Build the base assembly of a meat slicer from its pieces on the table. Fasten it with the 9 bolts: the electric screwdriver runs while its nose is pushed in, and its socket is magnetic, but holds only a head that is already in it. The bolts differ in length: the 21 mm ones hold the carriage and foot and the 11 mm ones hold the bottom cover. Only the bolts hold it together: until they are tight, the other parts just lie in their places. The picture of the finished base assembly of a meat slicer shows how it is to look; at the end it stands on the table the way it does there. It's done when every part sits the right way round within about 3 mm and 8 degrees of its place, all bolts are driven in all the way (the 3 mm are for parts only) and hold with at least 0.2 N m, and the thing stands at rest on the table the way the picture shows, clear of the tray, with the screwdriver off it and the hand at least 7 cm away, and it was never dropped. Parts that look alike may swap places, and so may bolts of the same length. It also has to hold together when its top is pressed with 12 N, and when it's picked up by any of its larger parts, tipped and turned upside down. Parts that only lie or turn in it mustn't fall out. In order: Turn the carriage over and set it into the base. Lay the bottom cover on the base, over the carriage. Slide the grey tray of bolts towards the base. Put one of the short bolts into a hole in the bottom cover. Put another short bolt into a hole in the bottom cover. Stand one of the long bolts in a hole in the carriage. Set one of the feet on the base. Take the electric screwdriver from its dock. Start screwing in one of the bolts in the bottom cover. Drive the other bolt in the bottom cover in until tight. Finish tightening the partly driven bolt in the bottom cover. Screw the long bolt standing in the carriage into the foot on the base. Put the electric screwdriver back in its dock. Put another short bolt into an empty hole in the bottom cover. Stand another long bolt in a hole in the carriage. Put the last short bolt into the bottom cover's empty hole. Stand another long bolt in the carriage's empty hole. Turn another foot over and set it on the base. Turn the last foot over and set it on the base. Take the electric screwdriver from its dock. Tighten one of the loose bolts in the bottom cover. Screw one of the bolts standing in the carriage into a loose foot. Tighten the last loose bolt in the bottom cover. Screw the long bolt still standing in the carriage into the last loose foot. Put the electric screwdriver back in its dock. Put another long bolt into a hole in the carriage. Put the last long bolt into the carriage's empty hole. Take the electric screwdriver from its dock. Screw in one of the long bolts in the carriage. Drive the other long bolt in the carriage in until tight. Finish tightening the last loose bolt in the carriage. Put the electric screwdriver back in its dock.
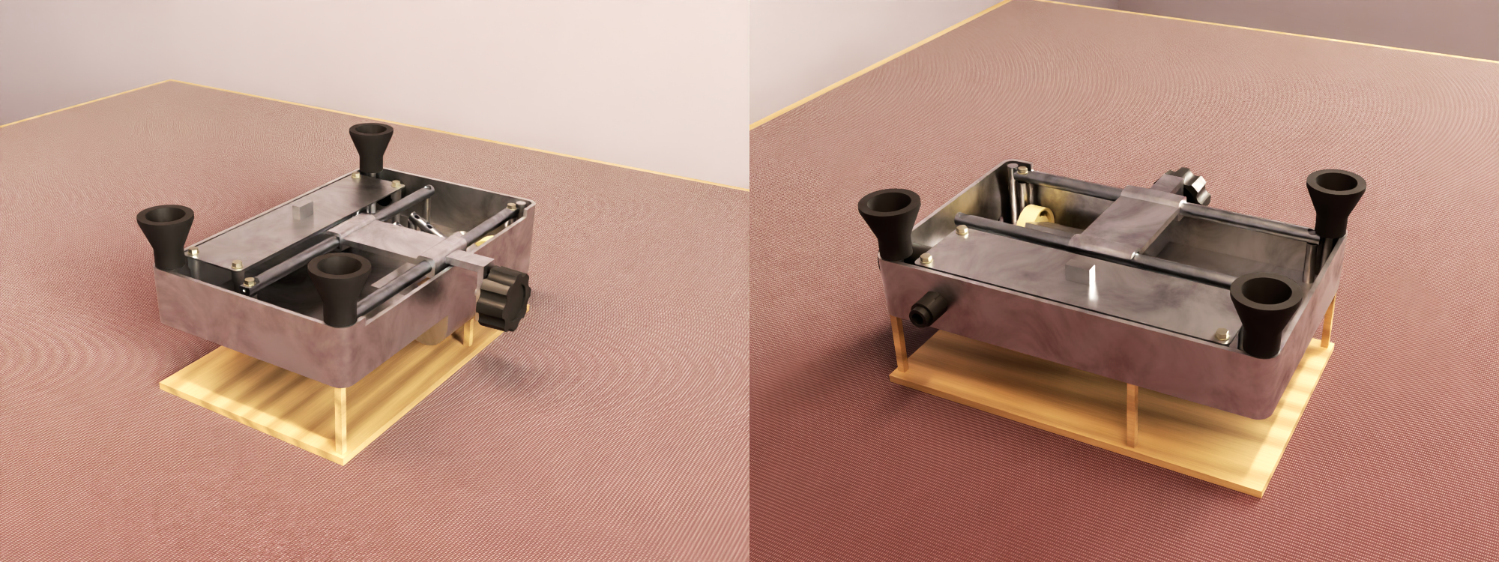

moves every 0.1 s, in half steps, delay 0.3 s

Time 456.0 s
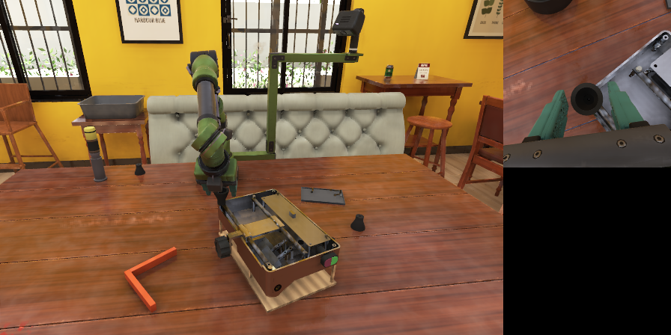C524 R481596426503582557600501493056e468520465

R465438519504496499500
R450434528504494501500
R436434539506494501500
R427440545508492500500
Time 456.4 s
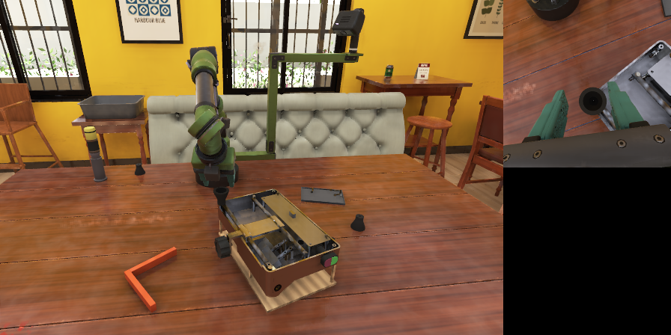C524 R478588427503582557600501494056e467517468

R419448546508492500500
R414456549508490500500
R413464554510490500500
R409472554510490500500
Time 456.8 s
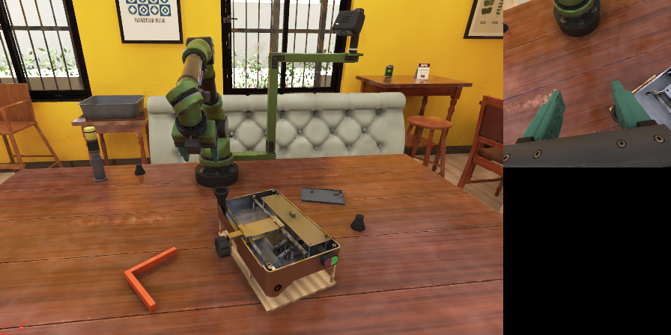C524 R465574435500580560600501499066e463511477

R405476557510490500500
R405480559511490502500
R405486557509488502500
R403492557509488502500
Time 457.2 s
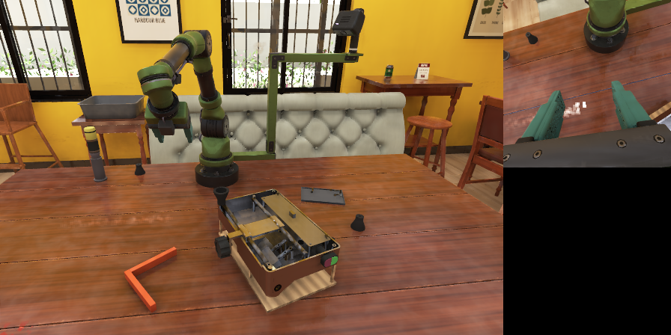C524 R446565446496576565600500506066e460507485

R405498557509490502500
R407504555509490502500
R406508553509488502500
R406512553509488502500
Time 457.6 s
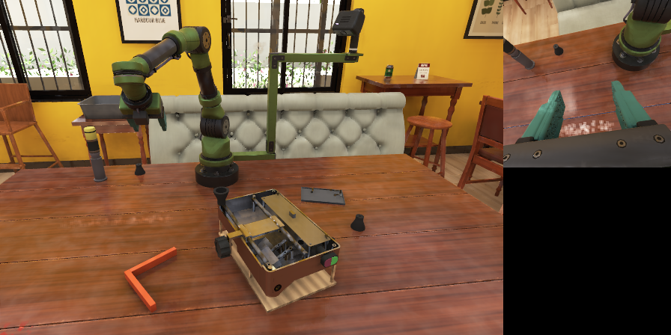C524 R425562460490572569599500513066e458504491

R406518553509490502500
R409524554509490502500
R409530554509490502500
R410536552507490503500
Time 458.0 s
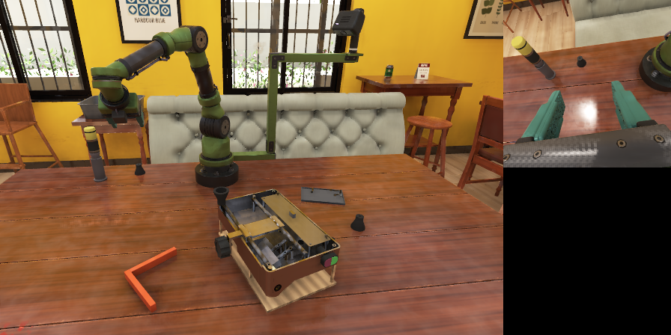C524 R404563472484567572598500521066e454504494

R414542549507490503500
R419548544507490503500
R423556543507490503500e455518490
R430560540505490503500
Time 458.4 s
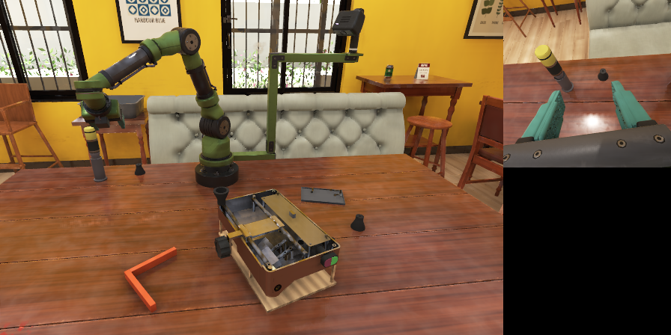C524 R384570484478562575596500528066e448506492

R439558534503492504500
R452550526503494504500e470522479
R467536517502496502500
R479520508
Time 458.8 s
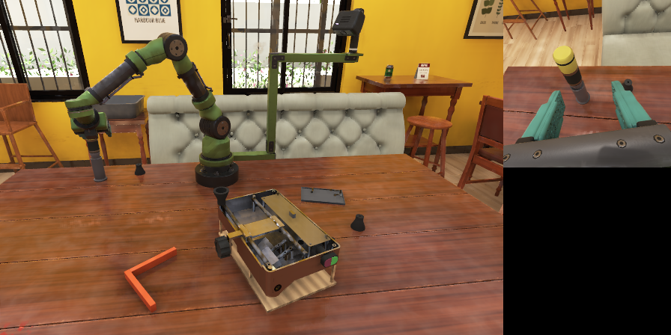C524 R367581494472558577594499535066e439510490

R491508504500498502500
hold
hold
hold
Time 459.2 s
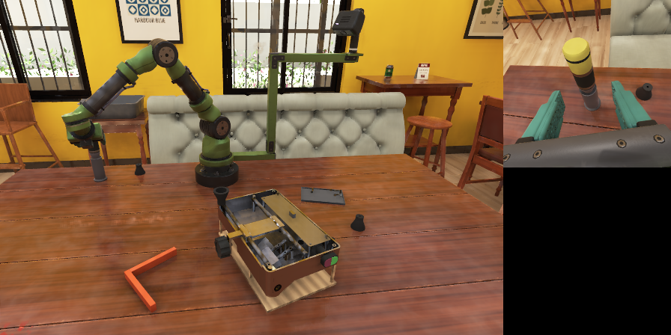C524 R359589499469556577593500537066e434514486

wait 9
R500502502
R497506507
R493510516
R487518527e495506493
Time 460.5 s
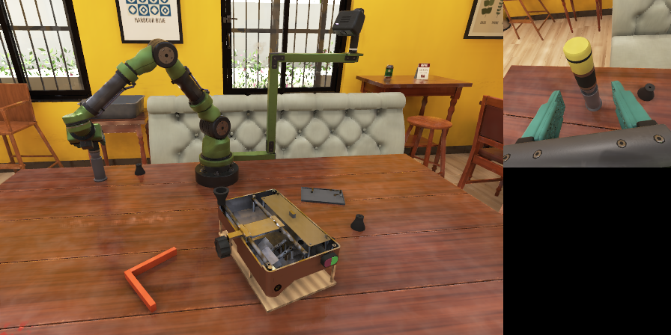C524 R359590499468556577592500538066e434514486

R482526536
R481530538e486512492
R481528538e488512490
R485522529
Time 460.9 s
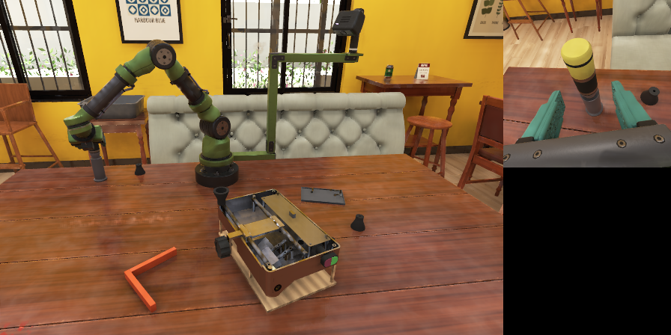C524 R357593503468556577593500538066e433515486

R490518522e493508493
R493510516
R497506507
R499502504
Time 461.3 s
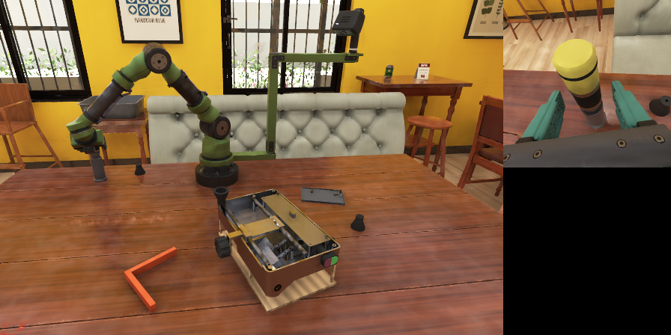C524 R353599511468556577593500538066e430517484

hold
R500500500
R500500500500500500460
R500500500500500500460
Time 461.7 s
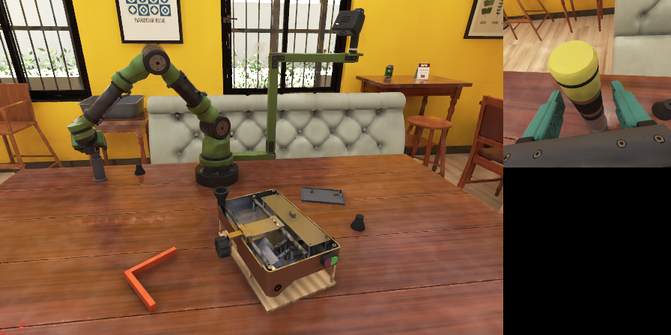C524 R353600513468556577593500538066e429518484

R500500500500500500460
hold
R500500500500500500460
R500500500500500500460
R500500500500500500490
R500500500500500500490
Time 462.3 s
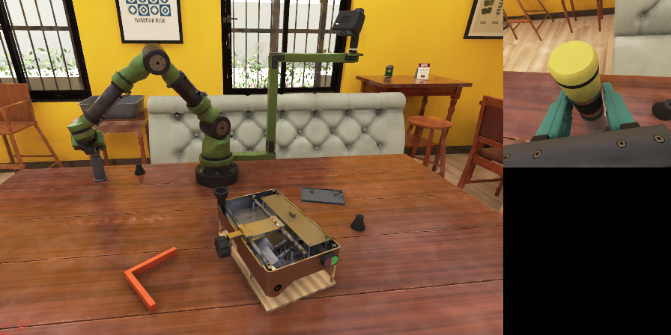C524 R353600513468556577593500538038e429518484

R500500500500500500490
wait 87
R500498500
R500494500
R500482500
R500466500
R500450500500500500500
R500436500
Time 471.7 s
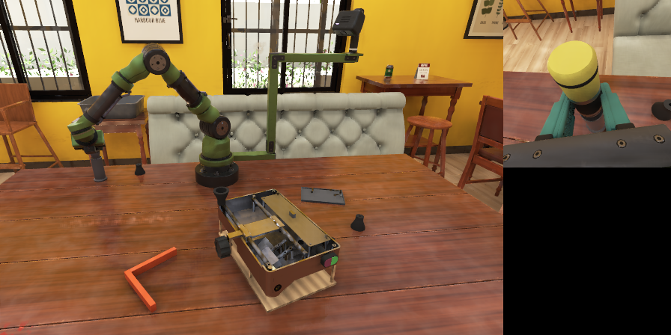C524 R353599513469556577593500538037e429518484

R502424498
R504416497
R513416493500498500500
R528420488500496500500
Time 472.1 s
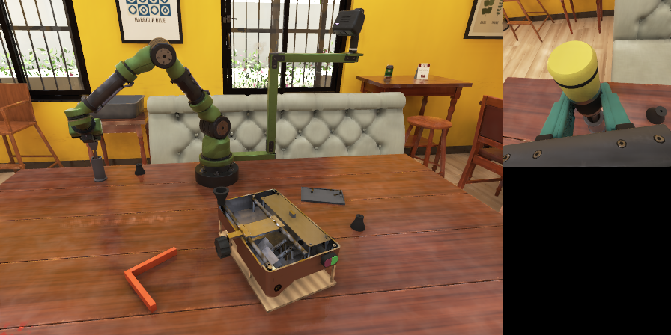C524 R353587513469556576593500538037e433514487

R545424481502494500500
R560432474502492500500
R570438470500490502500
R575444467500488500500
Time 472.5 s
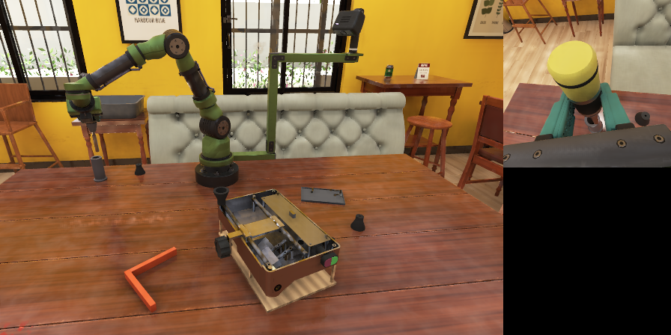C524 R358569511467557576592500540037e442508493

R579450464502482500500
R582454462502478500500
R584460459500474500500
R585466457500470500500
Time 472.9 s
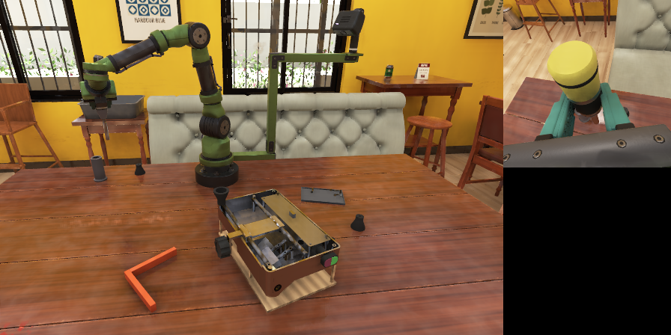C524 R373556504460556572587500548037e456502504

R587472455502466500500
R587474455502462500500
R589476454500458500500
R589478452500456500500
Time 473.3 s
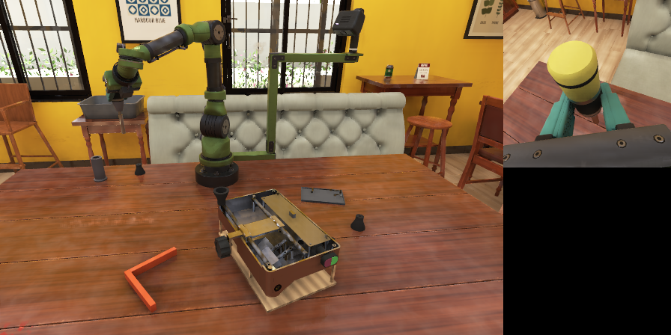C524 R392548495445556562575500566037e466500521

R590482450500454500500
R591486452500452500500
R593488452500450502500
R594492449500448500500
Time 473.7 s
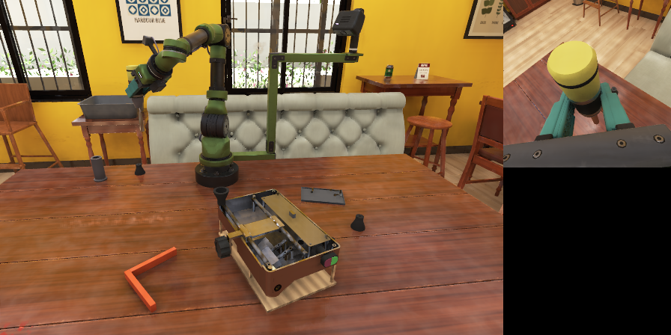C524 R411543484428556541550500587037e470502535

R594494449500448500500
R596496449500448500500
R598500449500450500500
R598502449500450500500
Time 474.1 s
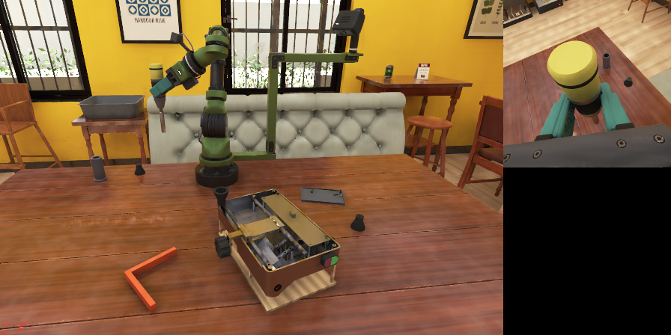C524 R432540474418556511514501599037e469505544

R600506448500450500500
R600508448500452500500
R602512450500454500500
R603516452500458500500
